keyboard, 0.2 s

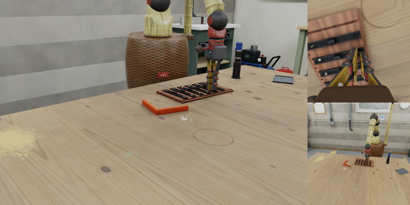R 265 353 1290, 1 100 0, 44 -1 -90, 5. Base. Camera 389, 0 32 95, 100 -2 0

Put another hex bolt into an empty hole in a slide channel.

> x2
